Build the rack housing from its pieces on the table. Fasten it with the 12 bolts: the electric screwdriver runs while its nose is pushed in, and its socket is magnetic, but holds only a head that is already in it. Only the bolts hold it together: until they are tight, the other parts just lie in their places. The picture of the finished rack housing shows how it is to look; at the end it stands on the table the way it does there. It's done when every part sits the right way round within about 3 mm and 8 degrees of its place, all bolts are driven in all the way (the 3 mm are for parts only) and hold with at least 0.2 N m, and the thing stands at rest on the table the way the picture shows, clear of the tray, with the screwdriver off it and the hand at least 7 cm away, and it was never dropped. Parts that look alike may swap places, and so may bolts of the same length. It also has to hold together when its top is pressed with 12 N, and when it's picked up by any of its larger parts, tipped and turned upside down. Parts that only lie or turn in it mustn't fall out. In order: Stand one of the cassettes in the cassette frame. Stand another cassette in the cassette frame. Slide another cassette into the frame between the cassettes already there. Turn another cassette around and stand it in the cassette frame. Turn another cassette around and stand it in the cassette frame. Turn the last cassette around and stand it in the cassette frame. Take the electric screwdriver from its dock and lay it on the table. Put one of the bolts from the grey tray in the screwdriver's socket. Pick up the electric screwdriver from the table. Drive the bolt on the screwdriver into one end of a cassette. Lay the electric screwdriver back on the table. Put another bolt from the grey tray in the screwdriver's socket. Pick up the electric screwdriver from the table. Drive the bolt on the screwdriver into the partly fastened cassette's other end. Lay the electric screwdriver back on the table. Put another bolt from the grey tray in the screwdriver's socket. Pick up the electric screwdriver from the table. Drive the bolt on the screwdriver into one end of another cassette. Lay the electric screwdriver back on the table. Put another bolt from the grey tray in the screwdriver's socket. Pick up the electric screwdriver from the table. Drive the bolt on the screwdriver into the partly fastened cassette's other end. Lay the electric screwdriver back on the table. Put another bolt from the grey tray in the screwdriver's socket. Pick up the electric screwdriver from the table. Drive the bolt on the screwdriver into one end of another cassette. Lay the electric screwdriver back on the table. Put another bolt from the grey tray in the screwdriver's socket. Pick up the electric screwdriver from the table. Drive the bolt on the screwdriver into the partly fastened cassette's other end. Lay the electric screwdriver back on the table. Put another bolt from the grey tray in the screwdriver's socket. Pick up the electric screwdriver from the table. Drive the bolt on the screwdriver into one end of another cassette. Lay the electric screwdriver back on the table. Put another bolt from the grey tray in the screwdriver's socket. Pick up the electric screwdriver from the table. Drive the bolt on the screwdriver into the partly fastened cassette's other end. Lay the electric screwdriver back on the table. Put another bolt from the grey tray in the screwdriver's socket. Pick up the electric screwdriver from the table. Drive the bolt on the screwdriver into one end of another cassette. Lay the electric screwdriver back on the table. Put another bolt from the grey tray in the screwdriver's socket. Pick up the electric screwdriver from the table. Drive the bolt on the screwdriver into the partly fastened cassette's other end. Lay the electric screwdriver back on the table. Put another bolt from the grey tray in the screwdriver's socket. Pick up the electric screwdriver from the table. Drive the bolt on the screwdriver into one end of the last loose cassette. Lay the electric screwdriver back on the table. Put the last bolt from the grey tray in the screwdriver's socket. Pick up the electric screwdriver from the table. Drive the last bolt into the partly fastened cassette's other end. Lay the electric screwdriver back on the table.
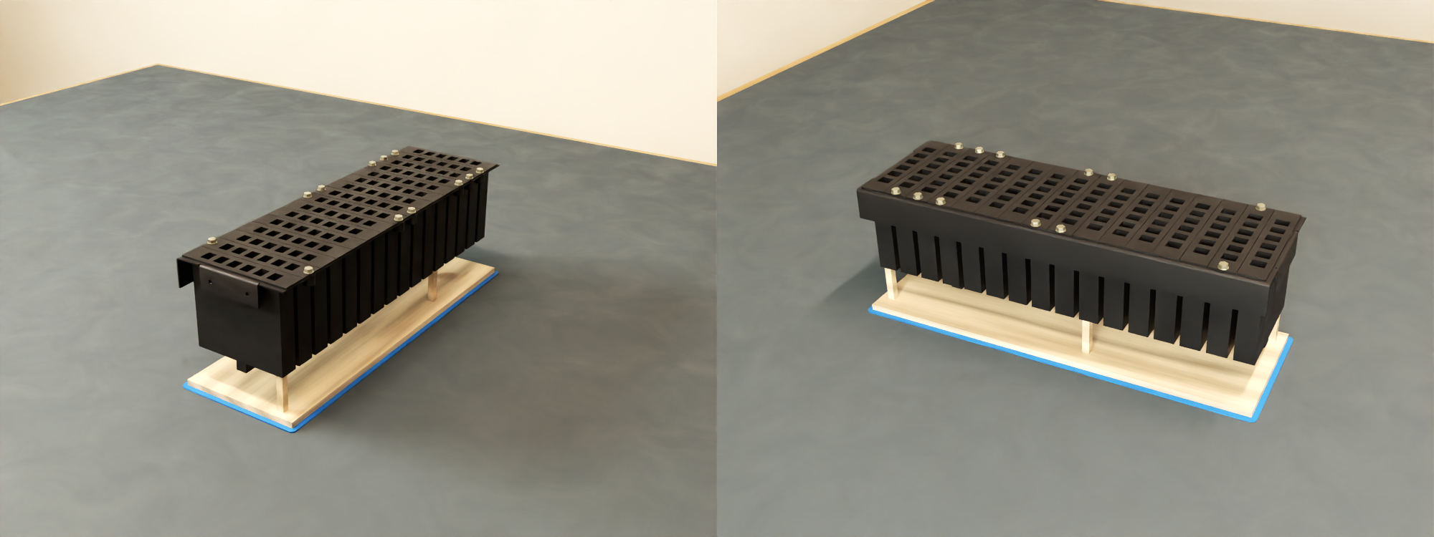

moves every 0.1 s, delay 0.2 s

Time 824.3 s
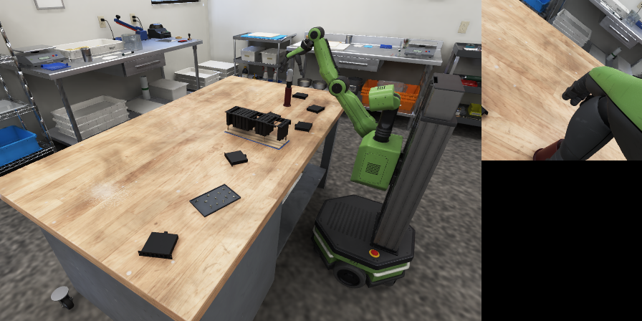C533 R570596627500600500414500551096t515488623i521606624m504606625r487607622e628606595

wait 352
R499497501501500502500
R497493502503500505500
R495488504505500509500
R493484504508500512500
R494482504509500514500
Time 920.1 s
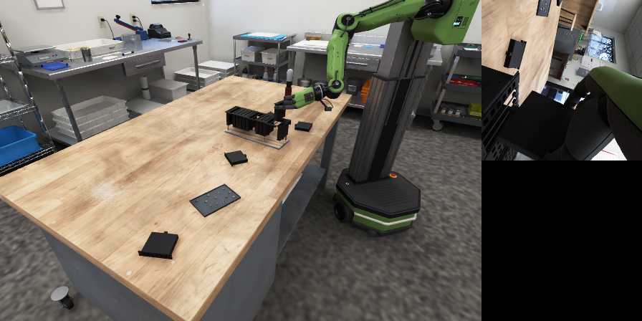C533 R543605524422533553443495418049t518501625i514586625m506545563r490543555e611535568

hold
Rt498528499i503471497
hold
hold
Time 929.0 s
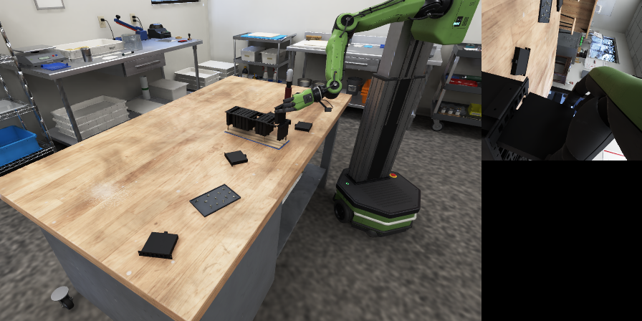C533 R544609525423541548444493417050t516501625i516586626m506545563r490543555e611535569

R499500502
R499499502
R499499502
R500501501
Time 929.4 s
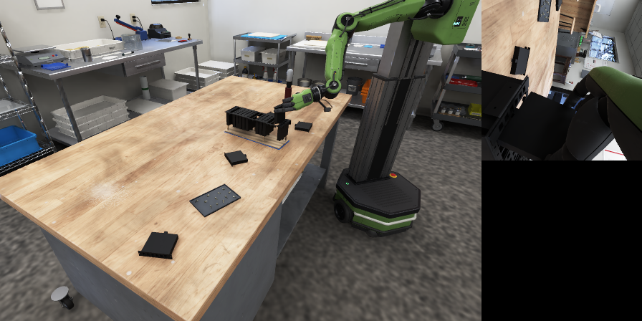C533 R543609525423541549444492418050t516501625i514586626m506545563r490543555e611534569

R500502501499500499500t500529499
R502502499
R504500498
R504500498
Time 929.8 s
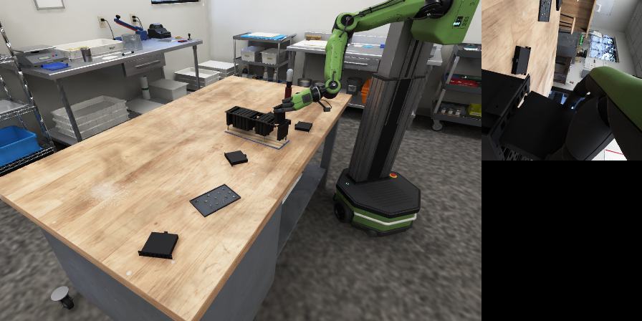C533 R543610526423542548444492418050t516501625i514586626m506545563r490543555e611534569

R503500498
R503500498
R503500499500500500500
R502500499t499529499
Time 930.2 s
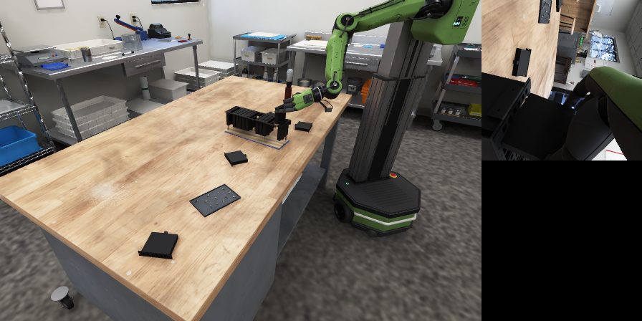C533 R544610525423542548444492418050t516501625i514586626m506545563r490543555e611535569

R501501500500501500500
R501502501500500499500
R501502501500498499500
R501502500500499499500
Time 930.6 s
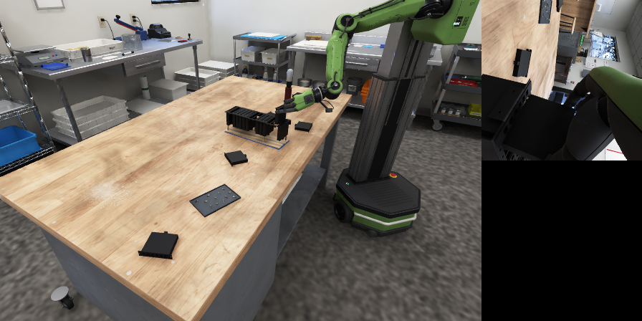C533 R545610525424543549443492418050t515501625i514586626m506545563r490543555e611535569

R500502499501501499500
R500502499502501499500
R500503498503499499500
R500504498503499498500
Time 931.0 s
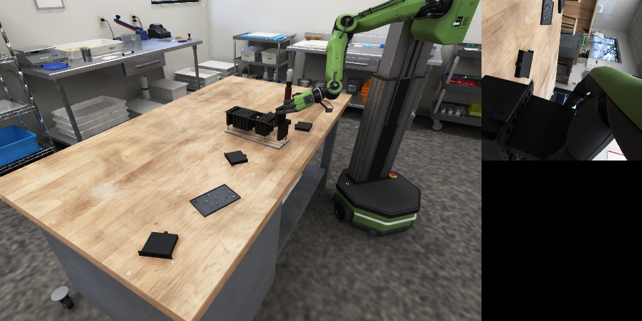C533 R545611524424543549444494418050t515501625i514586625m506545563r490543555e611536569

R499504498504500498500
R499504498504501498500
R500505498503500498500
R500504498503500498500
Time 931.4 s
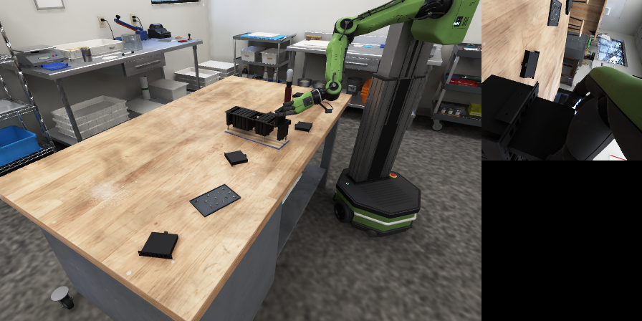C533 R544612524425542551444499417050t515501625i514586626m506545563r490543555e612539570

R500502499t500529499
hold
hold
hold
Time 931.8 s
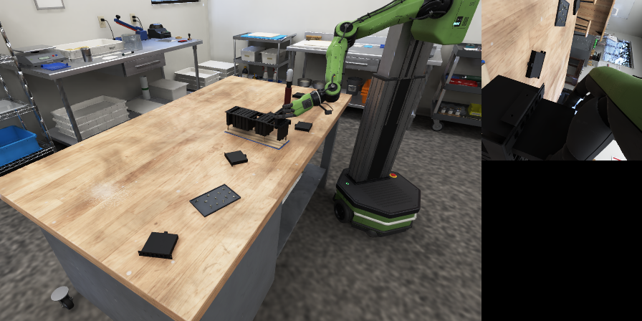C533 R544614523426542552443503418050t515501625i514586626m506545563r490543555e614542570

hold
R501500499
R501502499
R500506500
R500508500
R500510500
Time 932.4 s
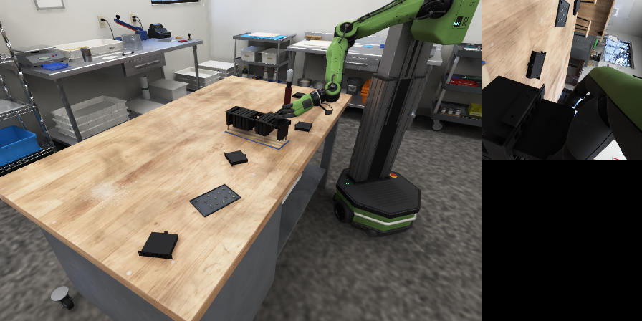C533 R544614523426542552444503418050t514501625i514586626m506545563r490543555e614543570

R501509500
R501509500
R501508499
R501507499
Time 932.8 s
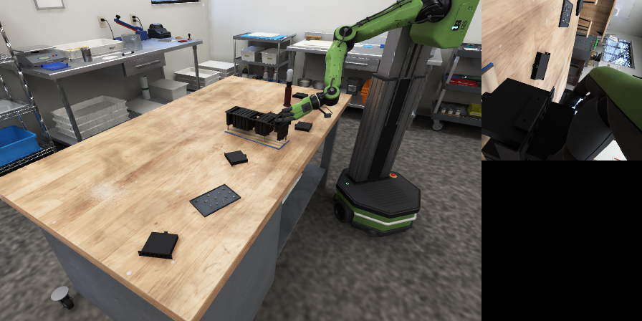C533 R544619523426542552444503418050t514501625i514586626m506545563r490543555e614547570

R501504500
hold
hold
hold
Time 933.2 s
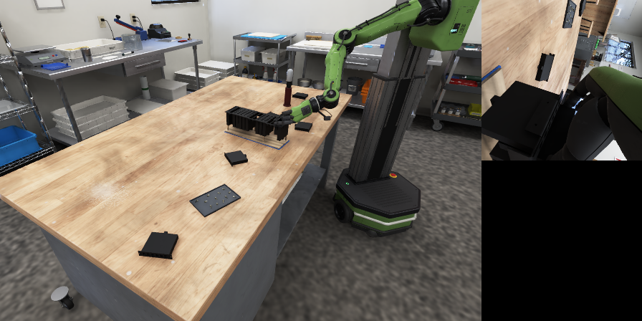C533 R544621523426542552443503418050t514501625i514586626m506545563r490543555e614549570

hold
hold
hold
Rt500524500i503476498
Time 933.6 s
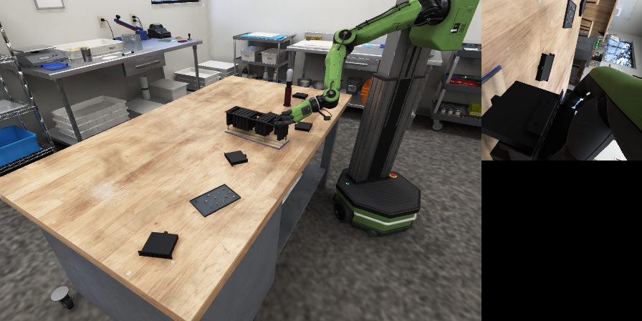C533 R544621523426543552443503418050t514501625i514586626m506545563r490543555e614549570

R500501499t500510501i501490500
R500501499499499500500t500499500i500501500
R501501499t500498500i499502500
Rt500498500i499503500
R503500499t500497500i500504500
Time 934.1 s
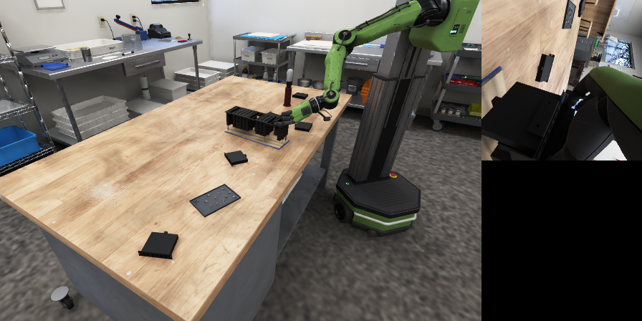C533 R544622523426543552444503417053t514498625i515588626m506545563r490543555e614550570

R504500498i500503500
R504500498
R503500499t499500500
R503500499
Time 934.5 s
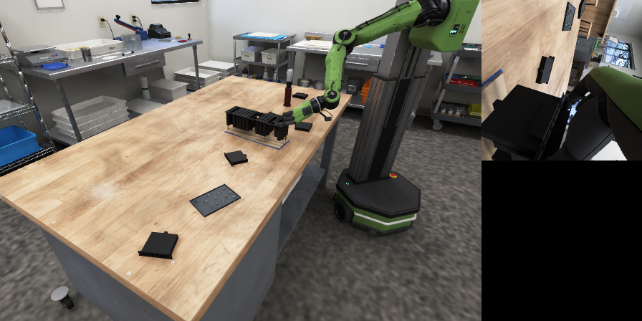C533 R545622522426543551444503417058t515495625i515592626m506545563r490543555e614550570

R504500498
R504499497499500500500
R503499497t499498500i500505500m500500502r500499502
R503498498t499495499i500510499m500499505r500499505
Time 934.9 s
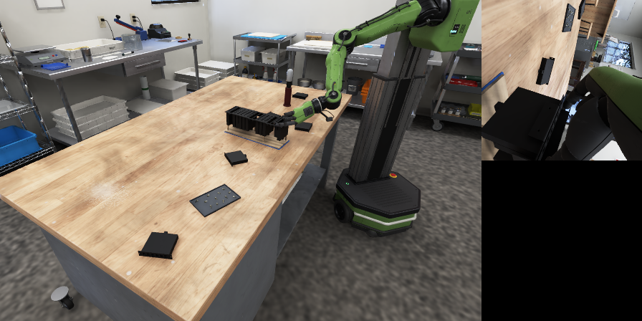C533 R546622522426543551444503417058t515495625i514592626m506545563r490543555e614550570

R503496498501500501500t500495499i501507500m500498507r500497506
R502493498502500502500t501495499i501507499m500499507r500498507
R502491499503500503500t501497499m500500505r500499505
R502489500503500504500t500499500m500501503r500500504
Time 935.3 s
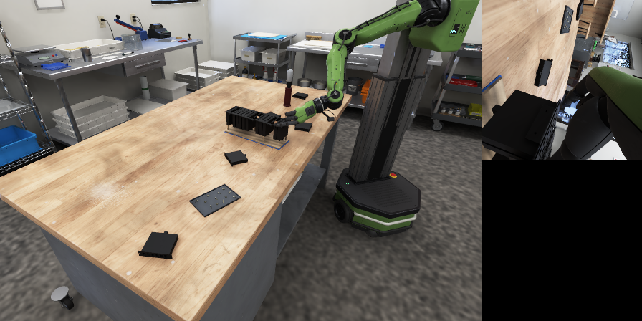C533 R547621520425542551444502417067t514490624i515602625m506543569r490541561e614550569

R502488500503500504500m500501502
R501491499502500503500
R501496500m500500501
hold
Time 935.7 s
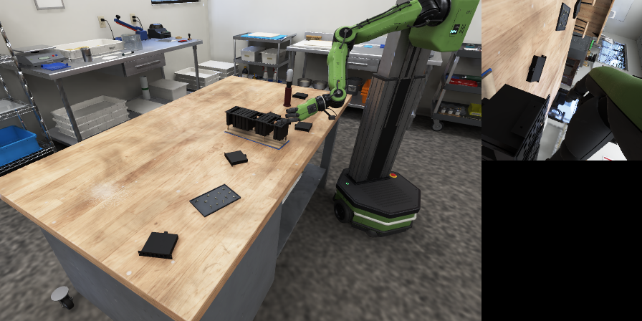C533 R548616520423536553444503417071t515488623i515605624m506544574r490540566e613547568

hold
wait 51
R502499500500501500500t500501500i500499500
R508499501498502501500
R517498502496504501500
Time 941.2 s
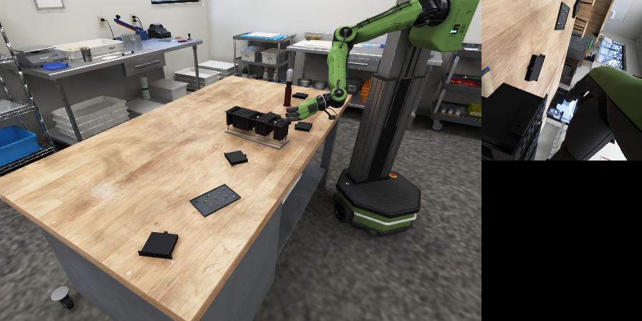C533 R548616520423535553444503417070t515489623i515605624m506544574r490540566e613547568

R528496500493505502500
R536495495489506501500
R541492489485506500500
R543490485482505499500
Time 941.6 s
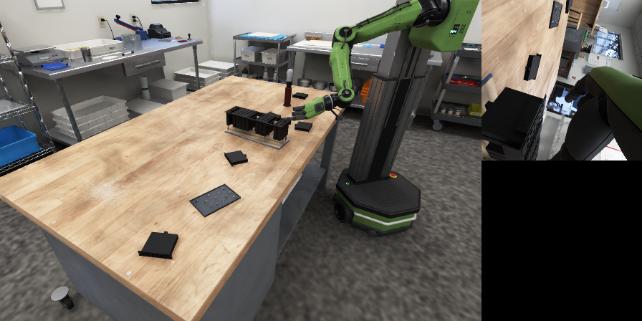C533 R557615520425538555439495421069t515490623i515604624m506544574r490540566e613547568

R544489484481504498500
R544489484480504497500
R545486484479503496500
R544483484479503496500
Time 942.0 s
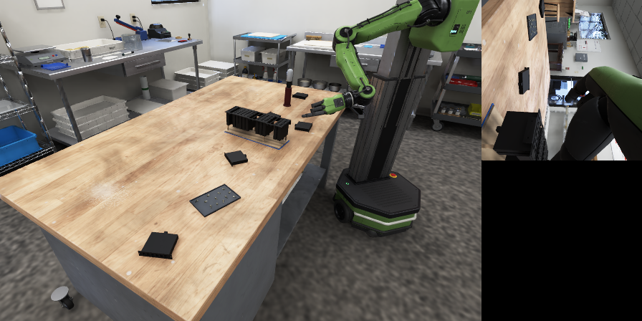C533 R576611513430553547434475429069t515490623i515604624m506544574r490540566e613547567

R544481483478503495500
R540482484478502494500
R533487484480500493500
R525493486484499493500
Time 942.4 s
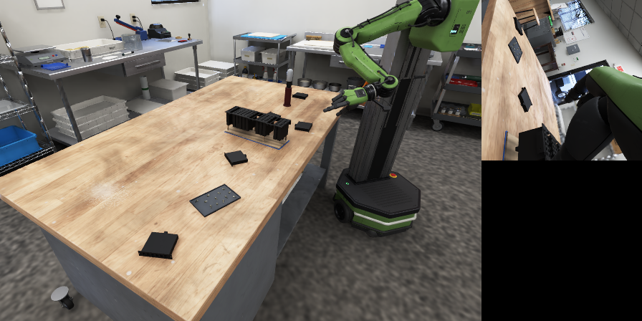C533 R595605505436571529429458443069t515490623i515604624m506544574r490540566e613548565

R517501493489500493500
R511506499493502494500
R506505501
R502501501
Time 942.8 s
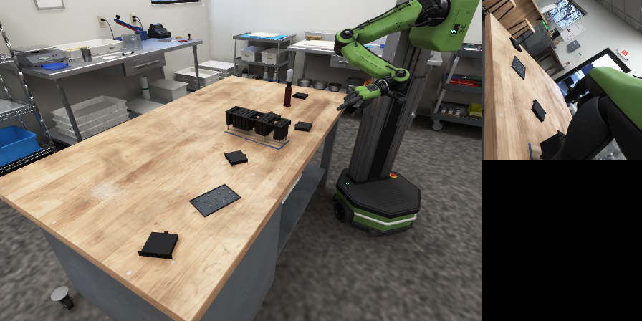C533 R605603500443581513424454453069t515490623i515604624m506544574r490540566e614549565

hold
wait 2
R499500501 B500500496
R497502504500501501500 B500500486
R493504510500503502500 B500500474
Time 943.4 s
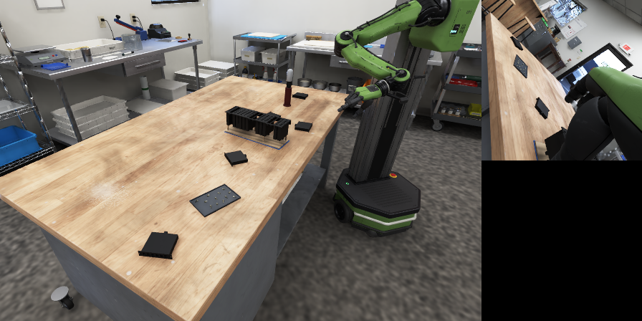C533 R606604500444582512423455455069t515490623i515604624m506544574r490540566e614551565

R489505516500505503500 B500500462
R489506518500505503500 B500500452
R490507518500505503500 B500500443
R492506518500505503500 B500500436
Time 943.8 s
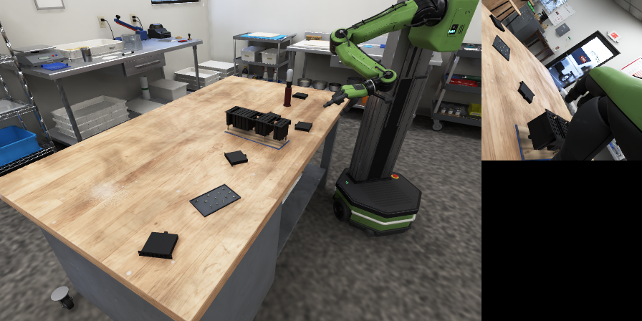C533 R595606517444580520419452465069t515490623i515604624m506544574r490540566e612549574

R494505516500504502500 B500500430
R495504514500503502500 B500500425
R497503512500503502500 B500500422
R499502509 B500500421
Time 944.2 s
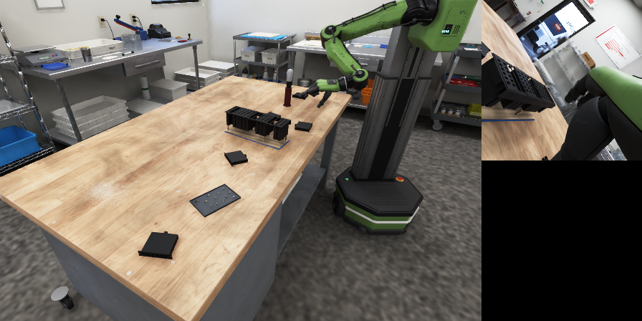C533 R578609553448578534415449487069t515490623i515604624m506544574r490540566e608548599

R500502505 B500500422
R500500501 B500500425
R500498497 B500500429
R500497493500499499500 B500500435
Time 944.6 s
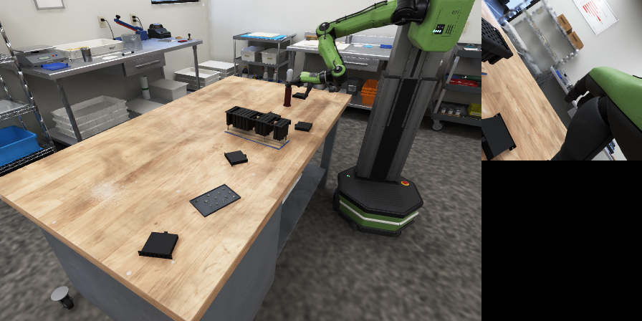C533 R570610593457577547415448509069t515490623i515604624m506544574r490540566e611548629

R500496490500498499500 B500500443
R499495487499497498500 B500500452
R498494483498496498500 B500500462
R497493481498496498500 B500500473
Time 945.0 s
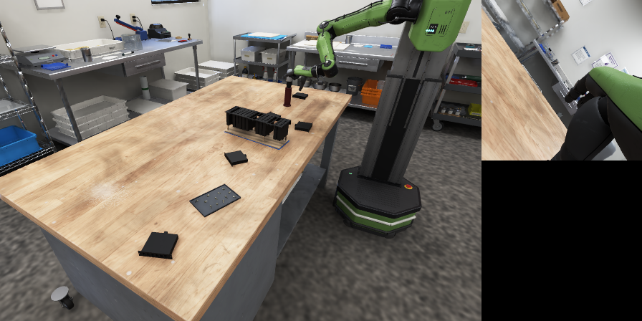C533 R570609620467578553417449523069t515490623i515604624m506544574r490540566e618548651

R496493480498495498500 B500500485
R496493479498495497500 B501500495
R497493480498495498500 B504500500
R498495485498496498500 B510500501
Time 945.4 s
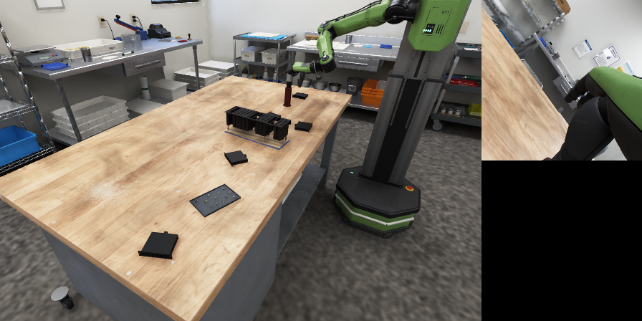C533 R570606623470581551416452525069t515490623i515604624m506544574r490540566e621549659

R499498491 B517500500
R499499495500499499500 B523500500
B528500500
B534500500
